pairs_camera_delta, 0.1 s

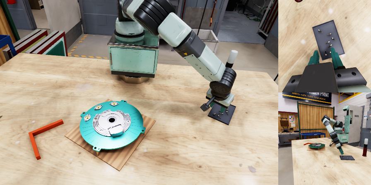R 359 64 808, 29 48 83, 73 45 -52, 40. Camera 600, 3 -78 -62

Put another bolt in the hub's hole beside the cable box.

position x=+1 y=+5 z=+4 rotation rx=-0.2 ry=+0.2 rz=-0.1
